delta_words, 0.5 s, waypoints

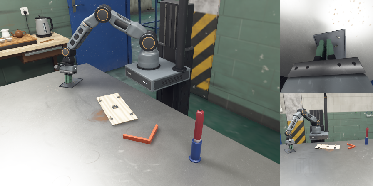R -481 679 1472, -9 96 -26, -95 0 33, 7. Base. Camera 1477, -1 47 88, 100 2 0

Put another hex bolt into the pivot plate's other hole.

R right 50 up 10 near 100 tipnear 3 ccw 39 open 1 B500500501
